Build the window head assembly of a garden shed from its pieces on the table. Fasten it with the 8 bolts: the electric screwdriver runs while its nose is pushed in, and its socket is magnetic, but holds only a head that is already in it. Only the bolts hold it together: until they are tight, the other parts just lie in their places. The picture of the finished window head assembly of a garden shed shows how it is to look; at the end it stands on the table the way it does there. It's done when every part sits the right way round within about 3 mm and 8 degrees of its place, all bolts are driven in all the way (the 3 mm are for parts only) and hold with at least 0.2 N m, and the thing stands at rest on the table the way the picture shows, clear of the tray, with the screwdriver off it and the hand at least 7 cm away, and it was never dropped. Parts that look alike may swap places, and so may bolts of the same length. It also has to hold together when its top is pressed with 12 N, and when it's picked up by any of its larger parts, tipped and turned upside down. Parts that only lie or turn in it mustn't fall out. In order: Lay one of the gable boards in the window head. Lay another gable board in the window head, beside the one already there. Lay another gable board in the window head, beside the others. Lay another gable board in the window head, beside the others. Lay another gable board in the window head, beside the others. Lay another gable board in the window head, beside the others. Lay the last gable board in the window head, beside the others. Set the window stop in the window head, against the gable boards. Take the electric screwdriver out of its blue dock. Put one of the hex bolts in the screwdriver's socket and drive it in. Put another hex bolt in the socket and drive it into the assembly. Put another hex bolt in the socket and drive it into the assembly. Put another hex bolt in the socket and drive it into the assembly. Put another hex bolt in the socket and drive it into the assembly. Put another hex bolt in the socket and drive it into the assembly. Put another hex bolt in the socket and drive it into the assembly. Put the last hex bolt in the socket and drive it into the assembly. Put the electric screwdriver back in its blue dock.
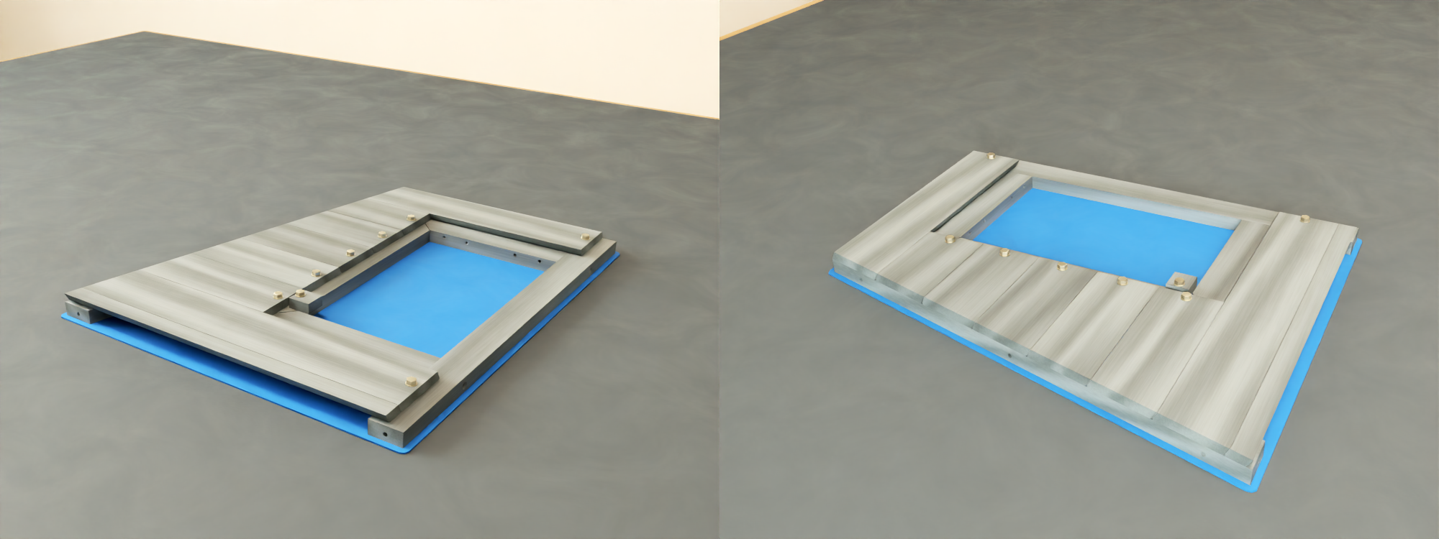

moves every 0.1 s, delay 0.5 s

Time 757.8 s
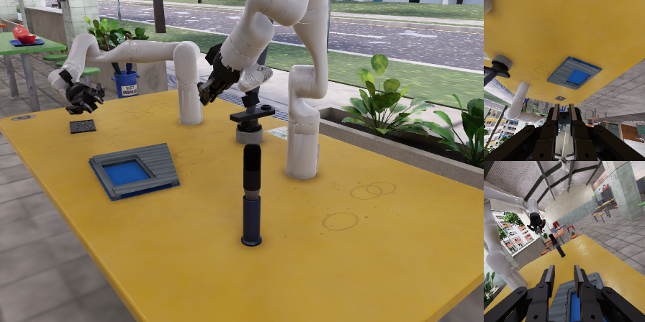C523 R393583550560500420431551449030e344563690 L477562491455566560433520428015e533467505

L455507528512497505500
L455510529512497505500
L456513528512498504500
L458517527512498504500
L459520526512498504500
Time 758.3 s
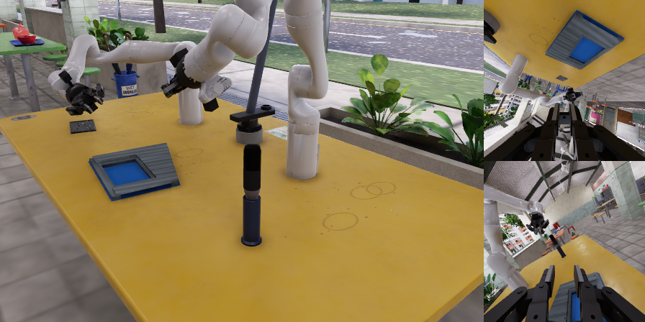C523 R393583550560500420431550449030e344562690 L453562507447546571434530431015e524471498

L460523526512497504500
L462527525511498504500
L464530523510498504500
L467529520509498503500
L472525518508499502500
